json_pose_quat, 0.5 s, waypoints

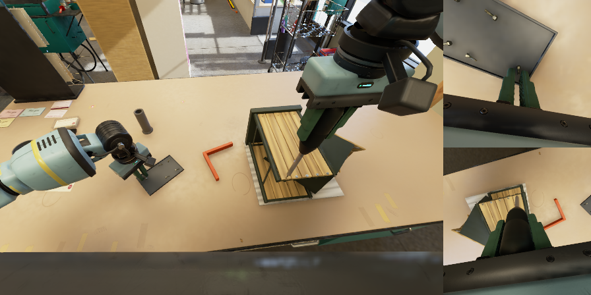R 385 -166 349, 1 1 -100, -11 99 0, 36. L 480 286 19, -1 0 -100, -84 55 1, 9. Base. Head 0 52. Camera 178 0 569, 62 0 -79, 0 -100 0
{"right": {"position": [0.385, -0.166, 0.349], "rotation": [0.006, -0.055, 0.998, 0.003], "gripper": 0.036}, "left": {"position": [0.480, 0.286, 0.019], "rotation": [0.002, 0.475, -0.880, -0.002], "gripper": 0.009}, "base": [0.000, 0.000, 0.000], "head": [-0.001, 0.908]}

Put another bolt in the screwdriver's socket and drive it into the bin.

{"right": {"position": [0.383, -0.167, 0.344], "rotation": [0.005, -0.055, 0.998, 0.003], "gripper": 0.026}, "left": {"position": [0.480, 0.285, 0.014], "rotation": [0.001, 0.475, -0.880, -0.002], "gripper": 0.002}}
